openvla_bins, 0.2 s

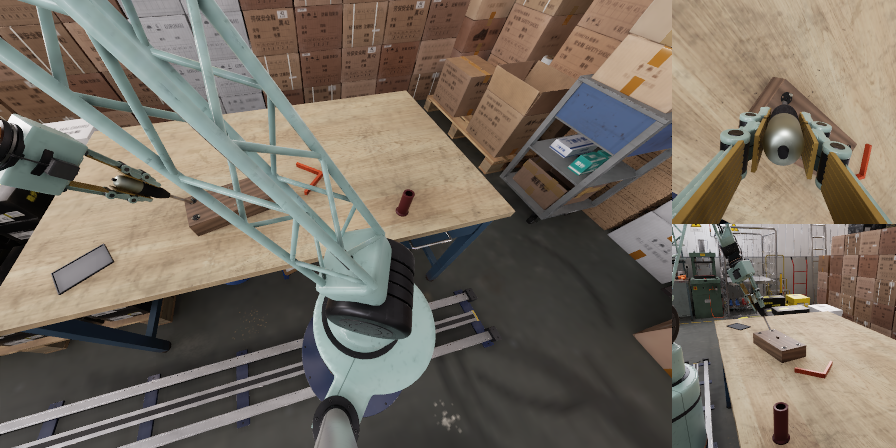R -539 -100 631, 21 16 97, 46 -89 4, 35. Base. Camera 668, 0 -57 -82

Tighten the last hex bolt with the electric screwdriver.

128 127 126 130 129 127 34 128 128 128
